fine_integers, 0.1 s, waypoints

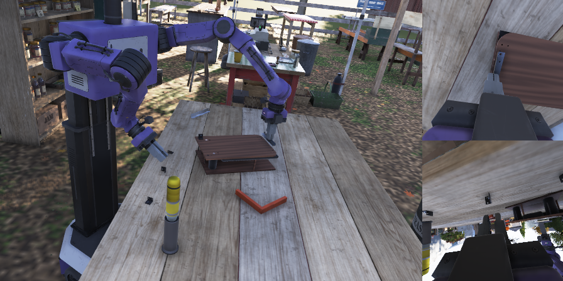R 335 -37 66, 76 22 -61, -28 96 0, 14. L 612 344 113, 0 0 -100, -67 -74 0, 1. Base. Camera 1010 -873 685, -44 78 -45, 84 53 10
33536,-3681,6588,-3120,22144,1536,1353,61154,34396,11285,29293,-11310,-5,65,0,0,0

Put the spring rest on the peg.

33440,-3654,5935,-3086,22173,1578,1353,61218,34334,11346,29293,-11313,-7,417,0,0,1
